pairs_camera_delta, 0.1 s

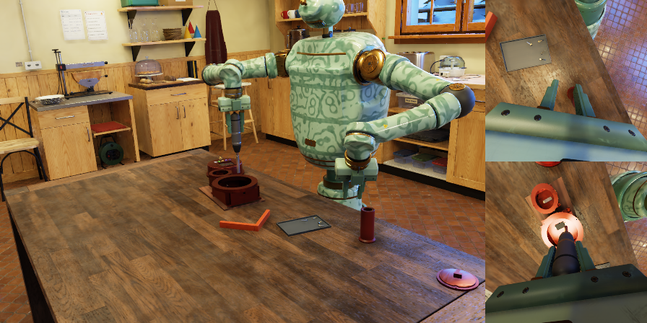R -25 -119 1628, 6 96 28, 97 -12 21, 36. L 320 94 1284, 6 76 65, 100 0 -10, 30. Base. Camera 615, -6 -96 -29

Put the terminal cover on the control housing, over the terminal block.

R: position x=+0 y=-1 z=+0 rotation rx=+0.0 ry=+0.0 rz=+0.1 grip=-10 | L: position x=+34 y=+12 z=-35 rotation rx=-11.1 ry=+11.5 rz=+5.7 | base forward=+0 left=+0 turn_left=+0.0
